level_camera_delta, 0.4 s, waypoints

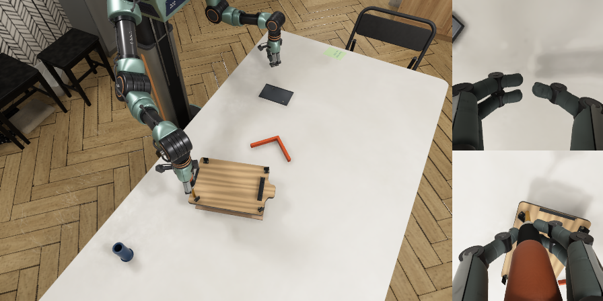R -170 888 467, 0 100 3, -14 -3 99, 18, tips 0 -19 145, 12 16 146, -12 18 146. L 183 1043 1237, 0 100 1, -31 -1 95, 11, tips 0 14 130, 12 -14 131, -12 -14 131. Base. Camera 1088, -4 83 56, 100 5 0

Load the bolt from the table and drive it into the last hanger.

R498496500500500500486t500530484i500477490m500472486 L500501500500500500499i500500500m500501500 B500500500
